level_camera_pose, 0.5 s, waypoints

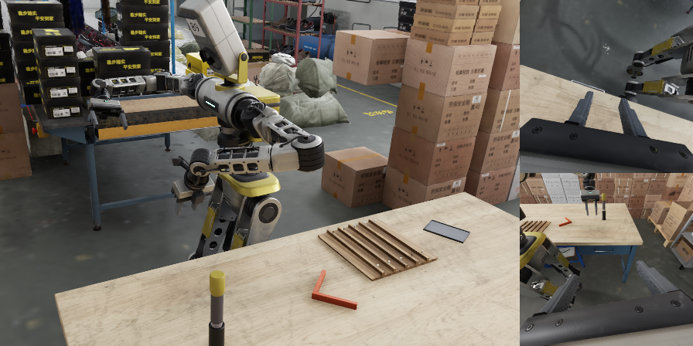R -529 580 1747, 42 46 -78, -81 -20 -55, 100. L -190 689 1314, -27 88 39, 82 -1 58, 45. Base. Camera 897, 2 39 92, 100 -5 0
R368645687542546422419480445100 L452672579473588539582499558045 B500500500

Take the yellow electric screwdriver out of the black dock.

R368645687542546421419480445100 L462665551482594528584500555056
